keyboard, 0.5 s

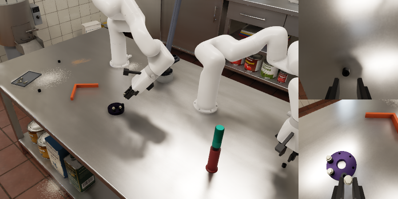R -97 774 1114, -69 72 -5, -7 0 100, 13. L 534 787 734, 0 100 0, -60 -1 80, 29. Camera 861, 0 59 81, 100 0 0

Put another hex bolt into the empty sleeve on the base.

R> d9 f13 s5 q2 j1 x13 L> d2 f3 s1
